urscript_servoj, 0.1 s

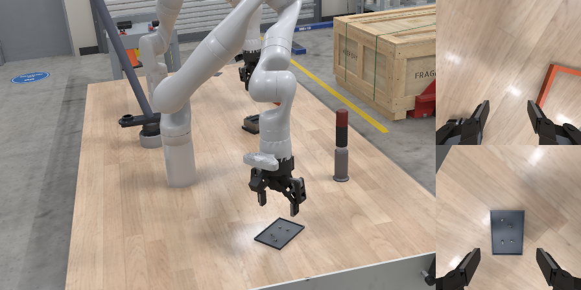R joints -20 49 68 112 -55 59 -28, 259 -694 82, 0 0 -100, -62 78 0, 85. L joints 58 37 55 113 -40 51 -100, 437 186 107, 0 -1 -100, 87 49 0, 62. Camera -45 -1741 753, 14 90 -41, 98 -20 -9
servoj([-0.3436, 0.8583, 1.1806, 1.9583, -0.9564, 1.0305, -0.4874]) # right
rq_move(0) # right
servoj([1.0037, 0.6512, 0.9601, 1.9724, -0.7019, 0.8895, -1.7480]) # left
rq_move(70) # left

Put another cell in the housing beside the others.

servoj([0.8781, 0.6460, 0.9559, 1.9781, -0.6973, 0.8849, -1.6520]) # left
